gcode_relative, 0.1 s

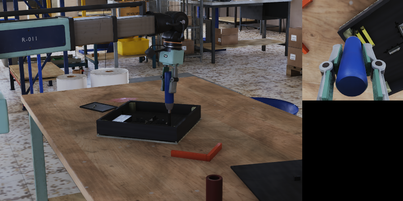R 721 146 195, -13 -3 -99, -25 97 0, 31. Base. Camera 16 -1396 583, 37 90 -25, 92 -39 -2

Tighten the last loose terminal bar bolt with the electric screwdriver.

G91 G1 X0.0 Y0.0 Z0.0 A0.0 B0.0 C0.0 S21.5
